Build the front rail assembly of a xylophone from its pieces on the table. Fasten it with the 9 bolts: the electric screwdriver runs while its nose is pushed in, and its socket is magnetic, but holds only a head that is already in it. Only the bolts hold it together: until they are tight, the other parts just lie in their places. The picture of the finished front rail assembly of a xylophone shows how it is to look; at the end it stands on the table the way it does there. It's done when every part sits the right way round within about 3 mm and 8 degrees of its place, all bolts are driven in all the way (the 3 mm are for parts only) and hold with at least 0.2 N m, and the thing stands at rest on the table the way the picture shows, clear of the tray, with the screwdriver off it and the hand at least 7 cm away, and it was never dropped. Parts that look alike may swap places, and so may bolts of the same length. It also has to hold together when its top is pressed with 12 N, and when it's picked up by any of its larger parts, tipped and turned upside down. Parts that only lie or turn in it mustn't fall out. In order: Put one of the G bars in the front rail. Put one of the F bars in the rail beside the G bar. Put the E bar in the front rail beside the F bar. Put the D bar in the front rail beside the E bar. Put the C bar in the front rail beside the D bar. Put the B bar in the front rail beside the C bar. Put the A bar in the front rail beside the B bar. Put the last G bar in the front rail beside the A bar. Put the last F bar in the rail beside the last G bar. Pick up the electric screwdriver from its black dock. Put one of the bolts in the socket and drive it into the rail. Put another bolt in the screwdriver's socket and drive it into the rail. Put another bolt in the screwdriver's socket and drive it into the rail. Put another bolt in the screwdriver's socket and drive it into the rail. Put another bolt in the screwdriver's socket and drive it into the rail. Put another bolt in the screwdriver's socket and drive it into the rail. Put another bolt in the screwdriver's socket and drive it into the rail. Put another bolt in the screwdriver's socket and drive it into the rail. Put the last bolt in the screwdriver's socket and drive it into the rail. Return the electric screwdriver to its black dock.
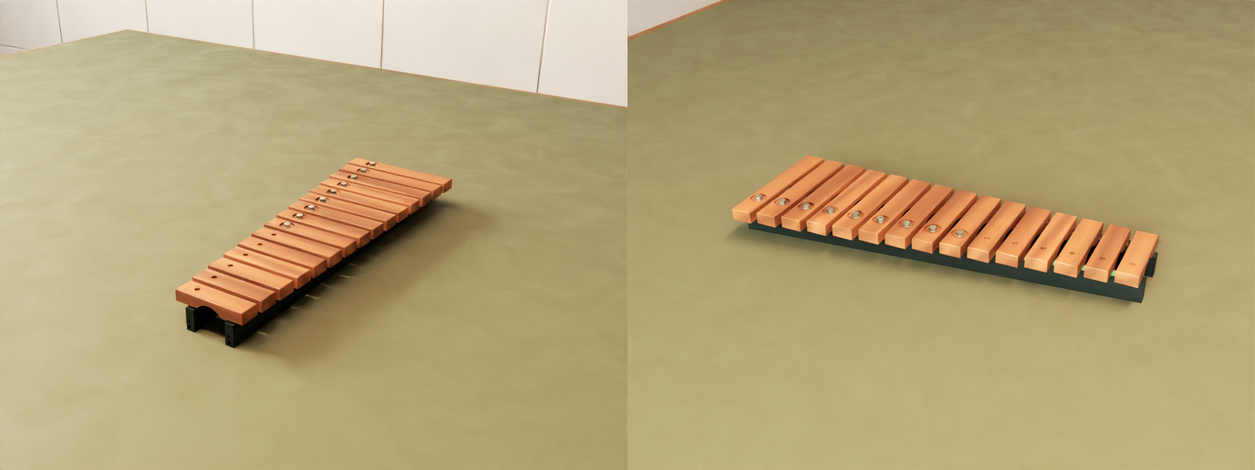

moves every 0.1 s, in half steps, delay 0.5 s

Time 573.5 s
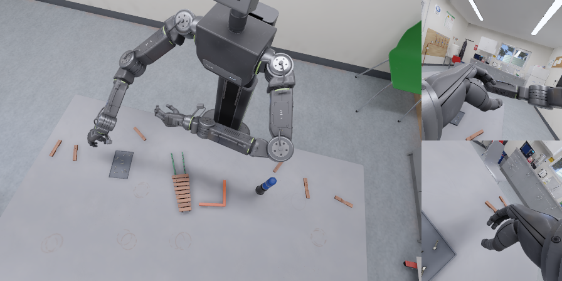C567 R373762354501600500402501483030t512518605i520561605m506561605r492534555l483533550e422700427 L462696367443529577581535547032t512483604i520438606m506438605r492466555l482467550e575685319

R459496616502524500500
R470496592500520500500
R481496563500514500500
R490496534
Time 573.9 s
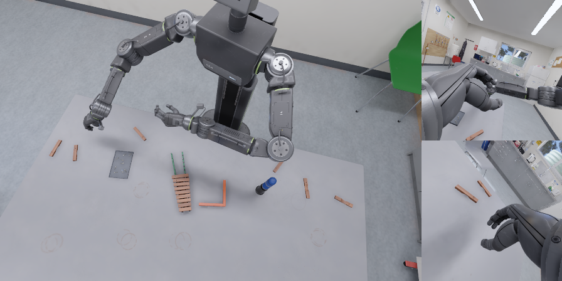C567 R363762376500600500400500500032t513517605i520562605m506562605r492534555l483533550e418698442 L462696367443529577581535547032t512483604i520438606m506438605r492466555l482467550e575685319

hold
hold
hold
hold
